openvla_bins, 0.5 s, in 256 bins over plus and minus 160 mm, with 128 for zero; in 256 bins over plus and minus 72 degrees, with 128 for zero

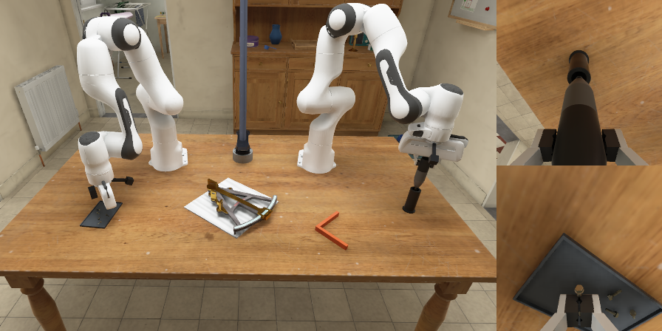R -542 142 1245, 0 85 53, 53 45 -72, 2. L 645 -8 1173, -2 85 52, -94 -20 29, 37. Camera 822, 1 -85 -53

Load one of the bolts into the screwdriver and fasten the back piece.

193 112 97 151 150 95 0 113 69 89 128 128 128 88
